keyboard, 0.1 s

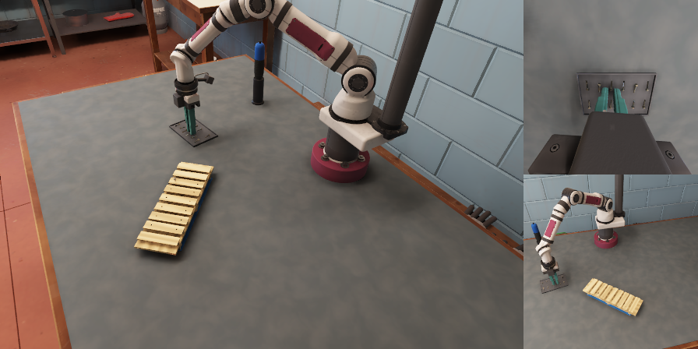R -203 663 976, 0 100 0, -60 0 80, 10. Camera 685, 3 66 75, 100 -4 0

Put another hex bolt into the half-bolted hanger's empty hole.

> f1 w1
